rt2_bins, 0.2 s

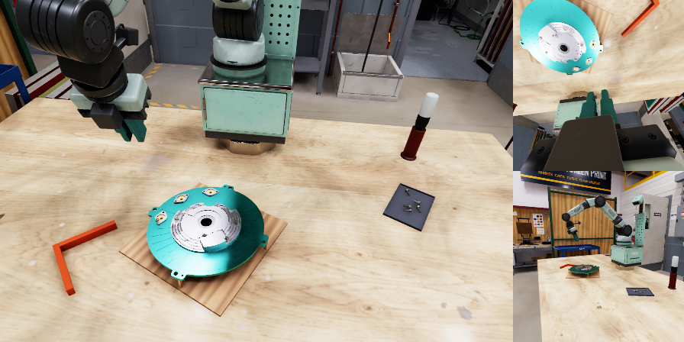R 456 -146 294, -44 -3 -90, 7 -100 0, 12. Camera 916 107 600, -78 -6 -62, -11 99 3

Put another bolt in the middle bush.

0 128 132 136 126 128 128 146
